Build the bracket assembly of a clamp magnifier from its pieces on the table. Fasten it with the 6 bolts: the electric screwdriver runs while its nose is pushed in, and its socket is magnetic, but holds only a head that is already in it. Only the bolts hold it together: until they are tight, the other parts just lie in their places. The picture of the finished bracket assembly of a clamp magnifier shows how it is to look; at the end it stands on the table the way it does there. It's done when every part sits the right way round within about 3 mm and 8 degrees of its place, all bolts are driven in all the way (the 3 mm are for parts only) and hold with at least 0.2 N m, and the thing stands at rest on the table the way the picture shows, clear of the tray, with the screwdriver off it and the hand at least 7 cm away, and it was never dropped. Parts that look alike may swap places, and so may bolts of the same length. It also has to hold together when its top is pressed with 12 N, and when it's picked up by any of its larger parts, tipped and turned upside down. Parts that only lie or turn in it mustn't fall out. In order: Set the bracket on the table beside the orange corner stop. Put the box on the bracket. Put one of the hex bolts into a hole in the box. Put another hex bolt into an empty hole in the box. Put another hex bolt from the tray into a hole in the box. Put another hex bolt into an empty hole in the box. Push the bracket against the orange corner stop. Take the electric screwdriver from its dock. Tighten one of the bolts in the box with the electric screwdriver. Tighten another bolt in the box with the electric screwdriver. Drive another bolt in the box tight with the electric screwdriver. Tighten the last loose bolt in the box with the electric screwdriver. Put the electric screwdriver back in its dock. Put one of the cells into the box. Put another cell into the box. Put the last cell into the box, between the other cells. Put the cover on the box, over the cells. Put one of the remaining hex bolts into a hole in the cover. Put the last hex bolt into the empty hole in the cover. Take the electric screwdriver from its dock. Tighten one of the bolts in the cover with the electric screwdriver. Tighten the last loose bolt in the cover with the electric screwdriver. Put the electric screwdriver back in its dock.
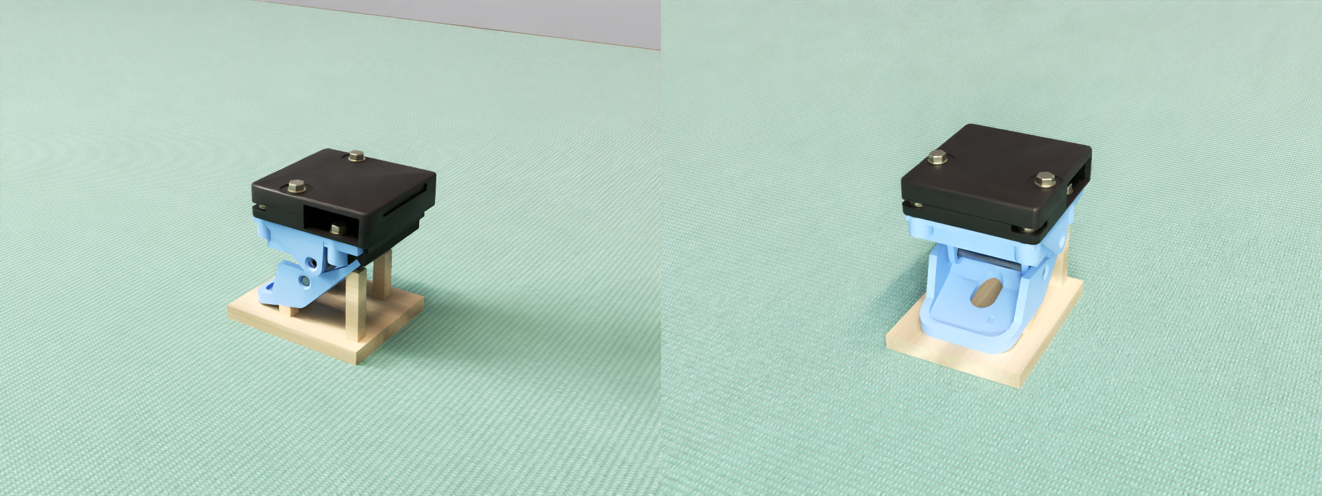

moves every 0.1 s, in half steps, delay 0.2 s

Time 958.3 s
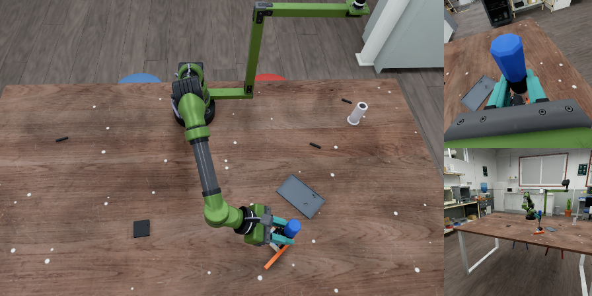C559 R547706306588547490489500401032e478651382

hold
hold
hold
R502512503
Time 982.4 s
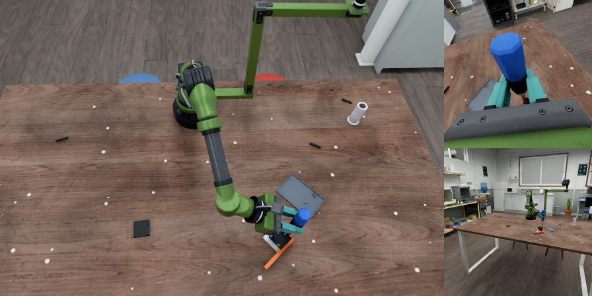C559 R555706314588546491490500401032e484646386

hold
hold
hold
hold
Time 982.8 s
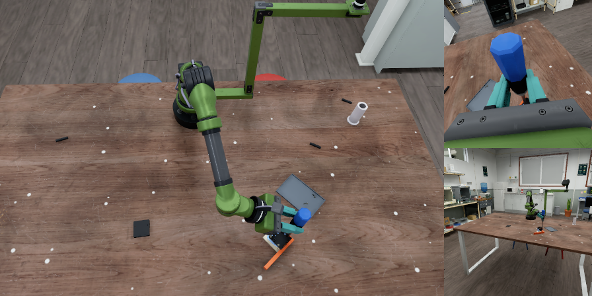C559 R555706314588546491490500401032e484646386

R500500500
R498504501
R497510499
R497514499
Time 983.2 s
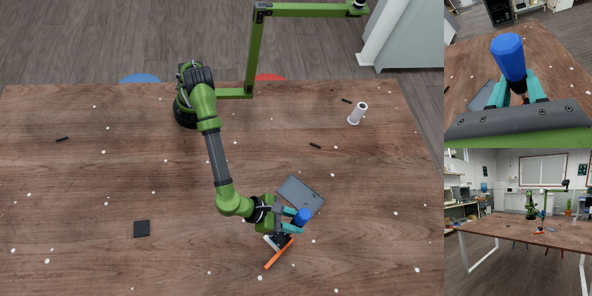C559 R555706314588546491490500401032e484646386

R499518498
R499518498
R497516499
R497520499498500501500
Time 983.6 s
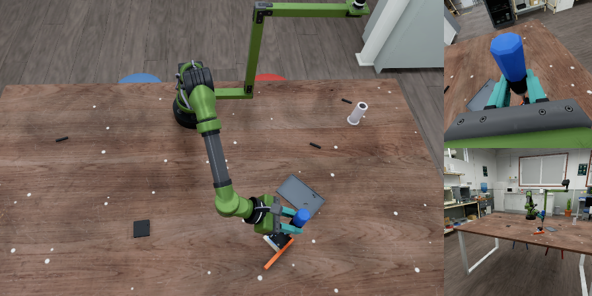C559 R555707314589545491490501401032e484647386

hold
R499522498
hold
R500522500
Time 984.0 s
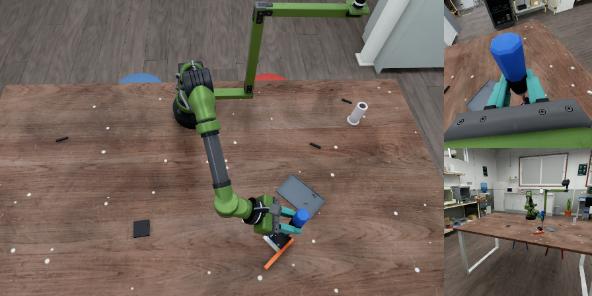C559 R554707314589545492490501400032e484647386

hold
R500524500
hold
hold
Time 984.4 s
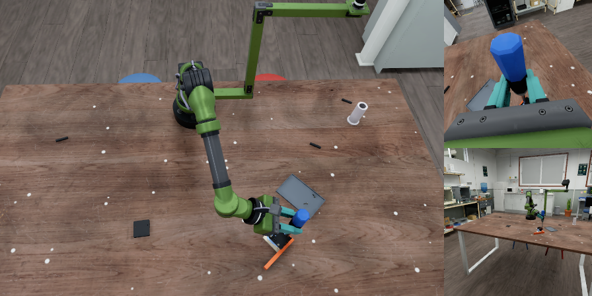C559 R554707314589545492490501400032e484647386

hold
hold
hold
hold
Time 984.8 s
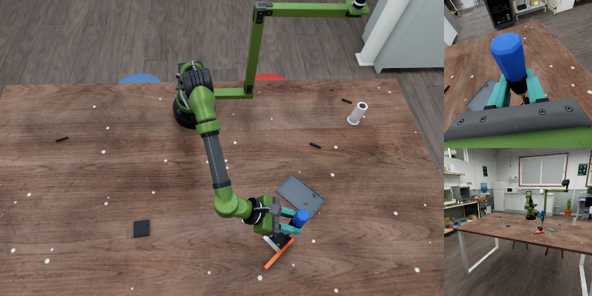C559 R554707314589545492490501400032e484647385

hold
hold
R499524498
hold
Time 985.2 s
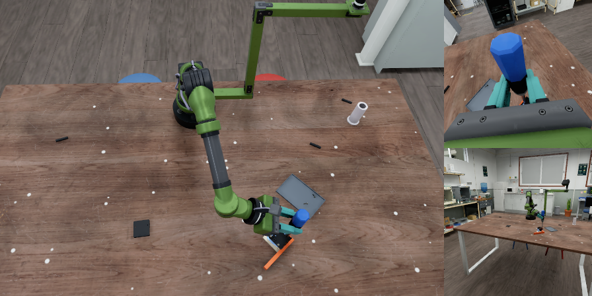C559 R554707314589545492490501400032e484647385

hold
hold
hold
hold
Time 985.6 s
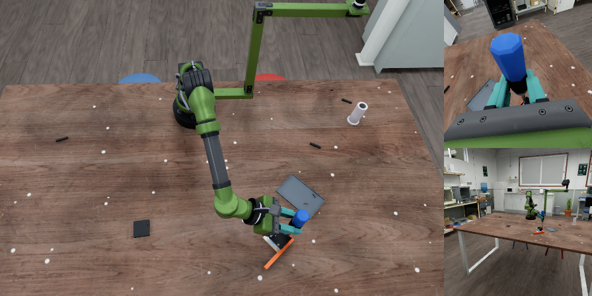C559 R554708314589545492490501400032e484647385

R500524500
hold
hold
hold
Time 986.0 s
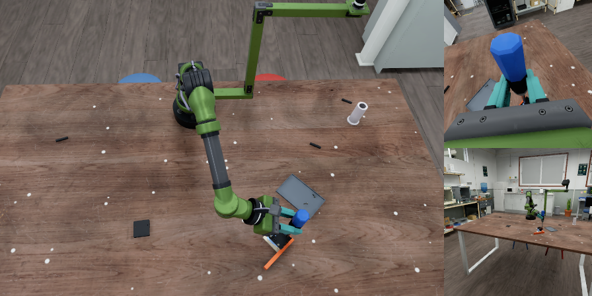C559 R554708314589545492490501400032e484647385

hold
hold
hold
hold
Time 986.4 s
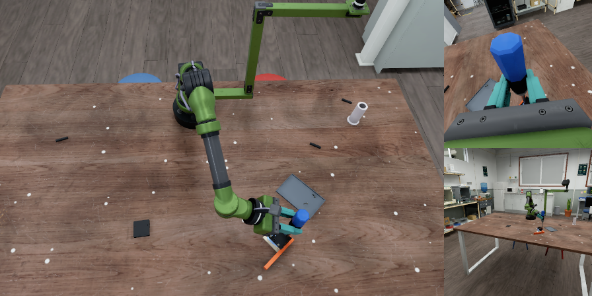C559 R554708314589545492490501400032e484647385

hold
Re511506496
hold
hold
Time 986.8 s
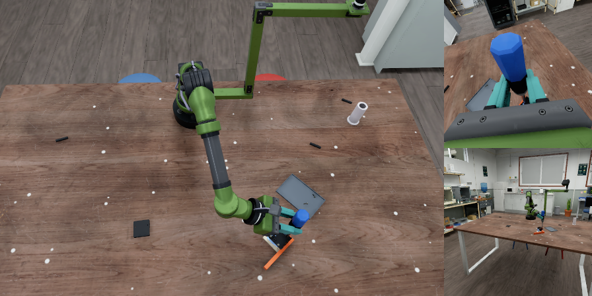C559 R554708314589545492490501400032e484647385

hold
R499524498
hold
hold
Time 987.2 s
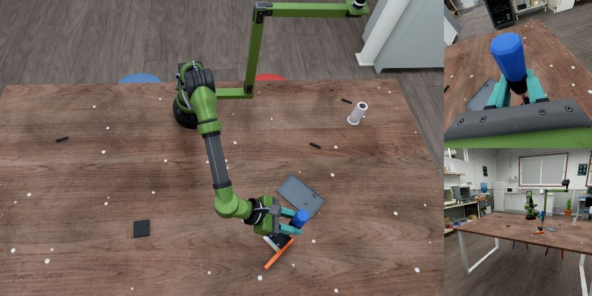C559 R554708314589545492490501400032e485647385

hold
R499524498
hold
hold
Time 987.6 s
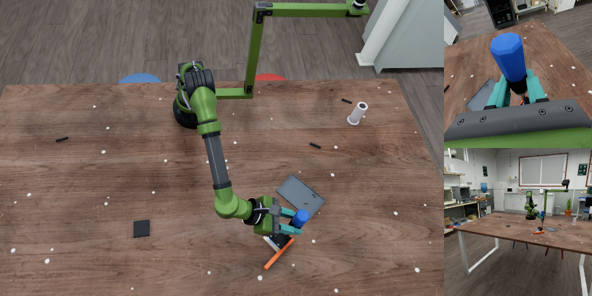C559 R554708314589545492491501400032e485648385

hold
hold
hold
hold
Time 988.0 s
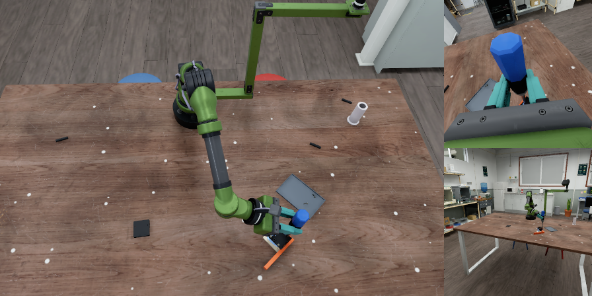C559 R554708314589545492490501400032e485647385

hold
hold
hold
hold
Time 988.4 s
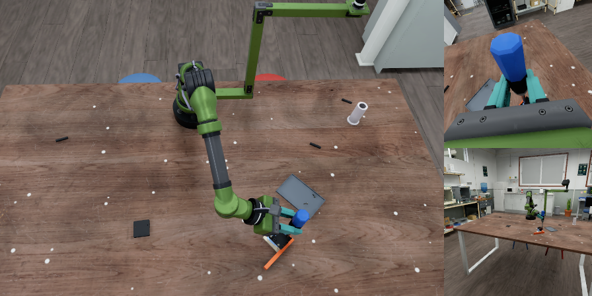C559 R554708314589545492490501400032e485647385

hold
hold
hold
hold
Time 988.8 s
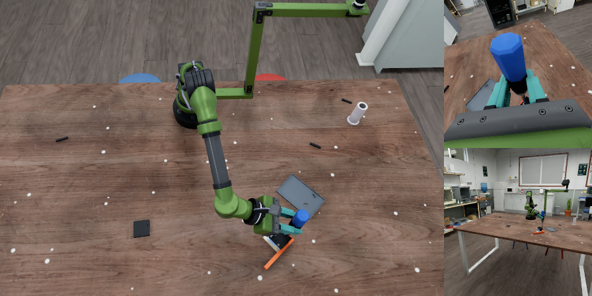C559 R554708314589545492490501400032e485648385

hold
hold
hold
hold
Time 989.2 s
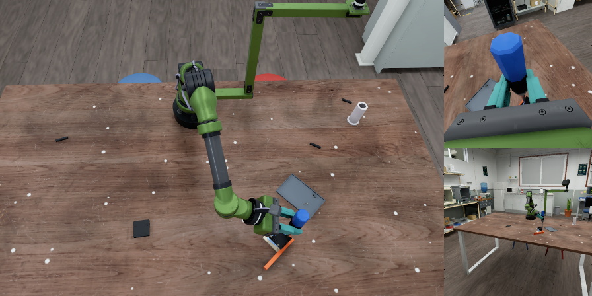C559 R554708314589545492490501400032e485648385

hold
hold
hold
hold
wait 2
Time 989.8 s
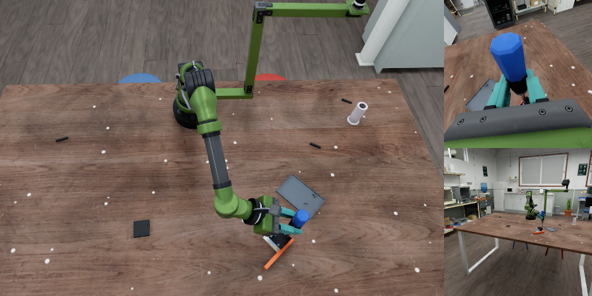C559 R554708314589545492490501400032e485647385

hold
hold
hold
hold
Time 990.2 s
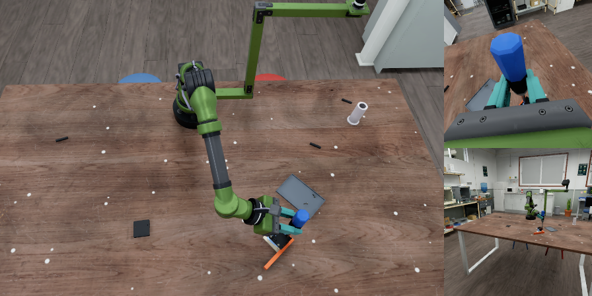C559 R554708314589545492490501400032e485647385

hold
hold
hold
hold
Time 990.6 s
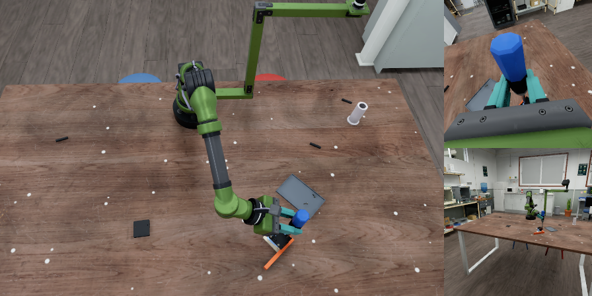C559 R554708314589545492490501400032e485647385

hold
hold
hold
hold
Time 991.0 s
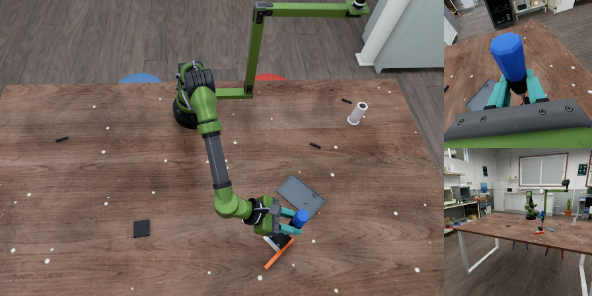C559 R554708314589545492490501400032e485648385

hold
hold
hold
hold
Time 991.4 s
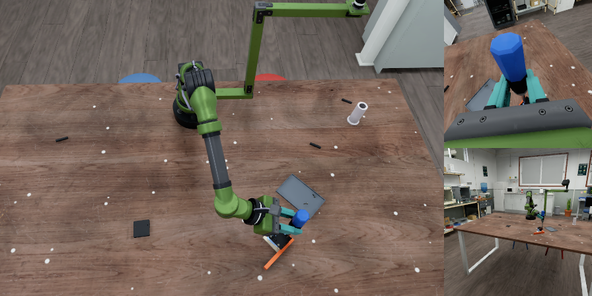C559 R554708314589545492490501400032e485648385

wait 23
R497524499498500501500
R488522500498500492500
R478520501498500480500
R468520500498500471500
R463522500498502467500
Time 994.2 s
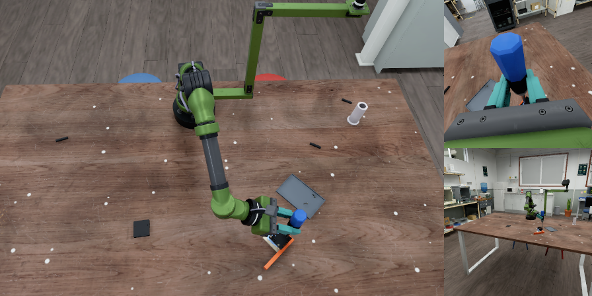C559 R553708314591540492491501400032e484648385

R463524500499502466500
R466524501500502470500
R475520500497502479500
R482514501498500488500
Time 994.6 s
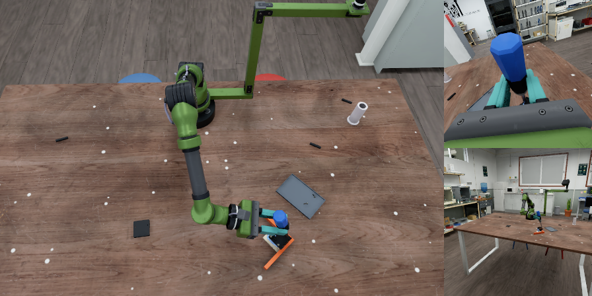C559 R544709314599514492491504400032e473653380

R488508500
R495500498
R497496499
R502490499500502509500
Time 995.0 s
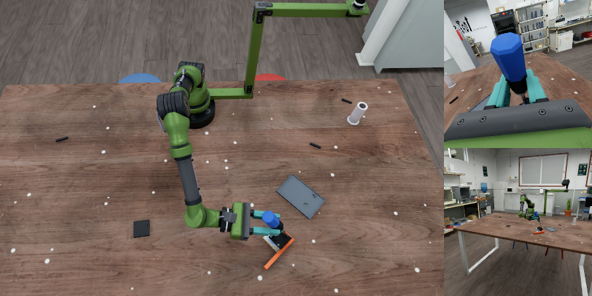C559 R541709314600504492492504400032e468658377

R511480499500502516500
R520472503498500522500
R521474504500498521500
R517478509500498521500
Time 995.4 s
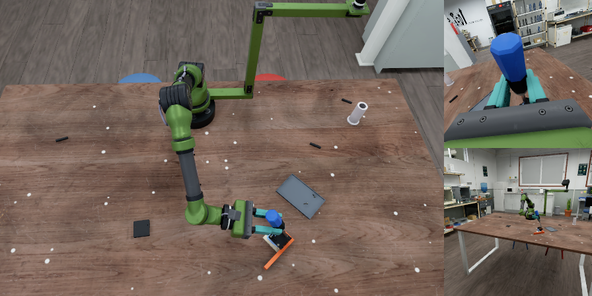C559 R542706314599513491491503400032e470654379

R520476519500498530500
R526470527501500538500
R523474524500502532500
R511482517498502522500
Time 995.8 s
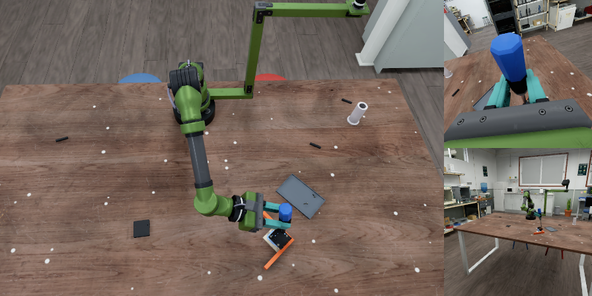C559 R547701317594533493492502400032e476646386

R504492507
hold
R500498500
hold
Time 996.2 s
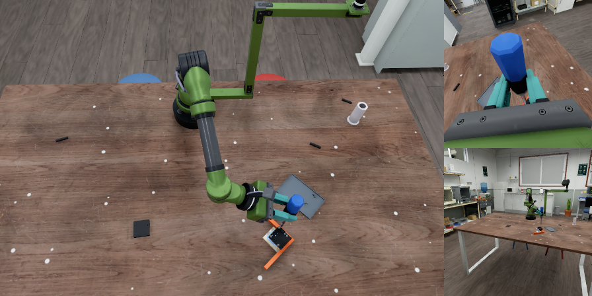C559 R549698320589546491490500400032e481639393

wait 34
R500502500
R500506500
R498514501
R498522501
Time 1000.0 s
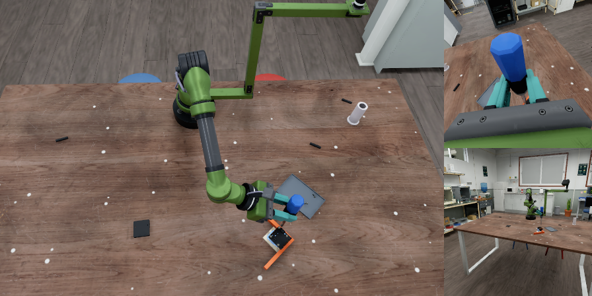C559 R549698320589545491491500400032e481639393

R498526501
R500522500
R500516500
R500510500
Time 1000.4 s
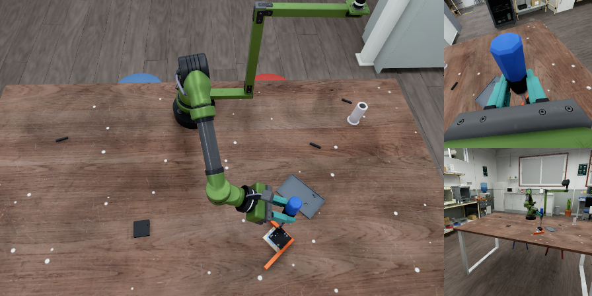C559 R549703320589545492491500400032e481641392

R498508501
R500506500
R500508500
hold
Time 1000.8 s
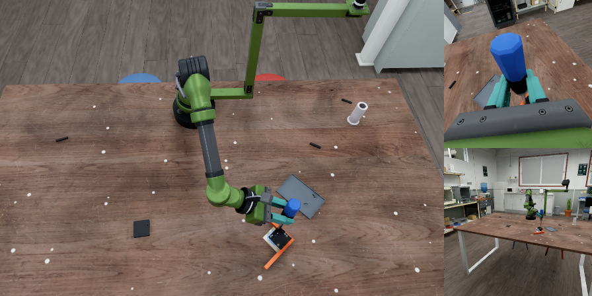C559 R549705320589545492490500400032e481642391

hold
hold
hold
hold
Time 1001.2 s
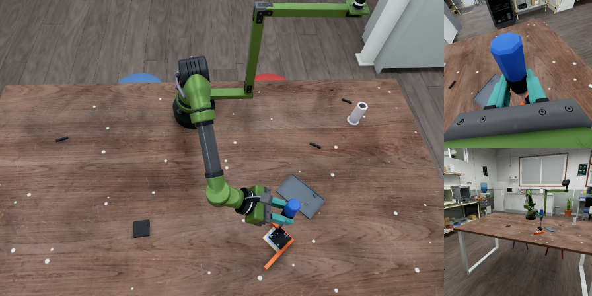C559 R549706320589545492491500400032e481642390

hold
hold
hold
hold
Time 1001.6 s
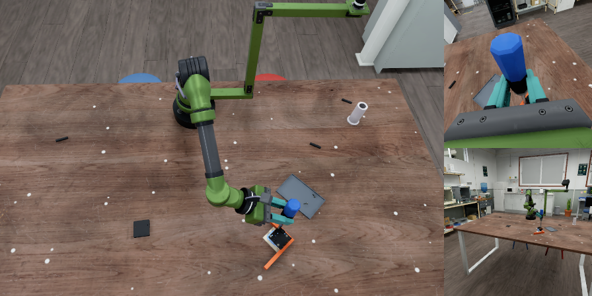C559 R549706320589545492491500400032e481642390

hold
hold
hold
hold
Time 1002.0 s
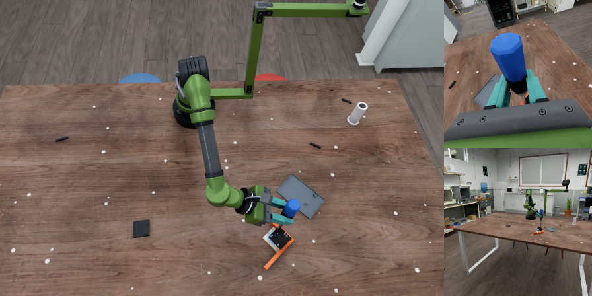C559 R549706320589545492491500400032e481642390

R500510500
R500516500
R498518501
R498516501
R500520500
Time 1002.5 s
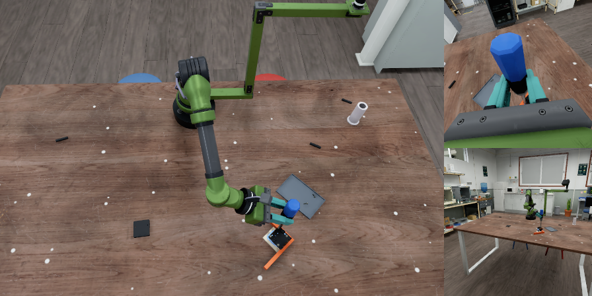C559 R549706320589545492491500400032e481642390

R501522497
hold
R502524499
R503524498
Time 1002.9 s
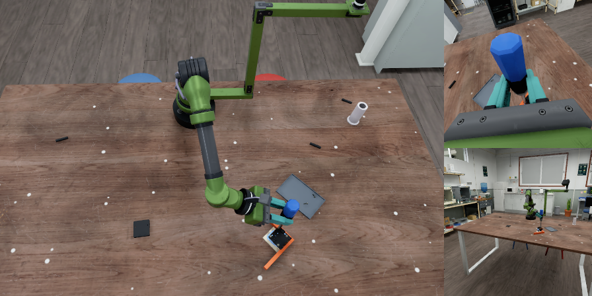C559 R549707320589545492491501400032e481642390

hold
R503524496
R504522495
hold
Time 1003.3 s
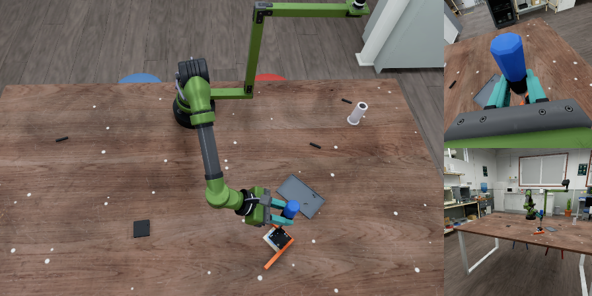C559 R549707319589545492491501400032e481643390

hold
R504520495496502500500
hold
hold
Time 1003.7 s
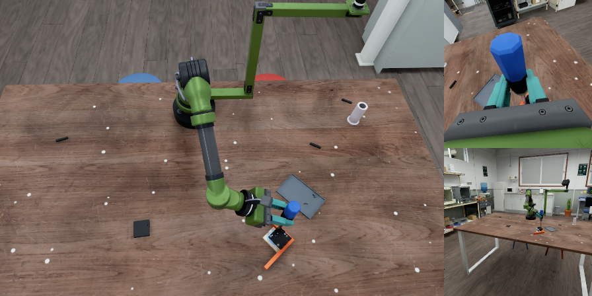C559 R549707319589546493491502400032e482643389

R503520496
hold
R503522496
hold
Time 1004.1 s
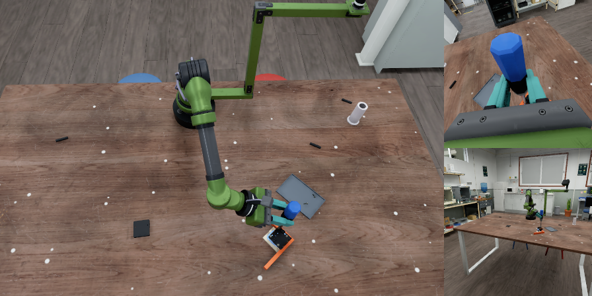C559 R549707319588546493491502400032e482643389

R503520496
hold
hold
hold
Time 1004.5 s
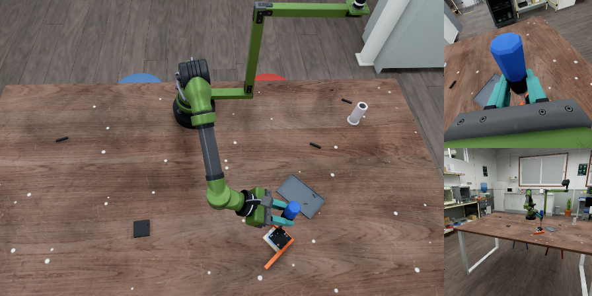C559 R549707319589546493491502400032e482643389

R503520496
hold
hold
R503522496
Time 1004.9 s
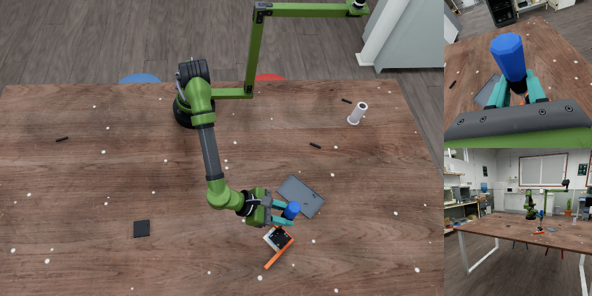C559 R549707319589546493491502400032e482643389

hold
R503520496
hold
hold
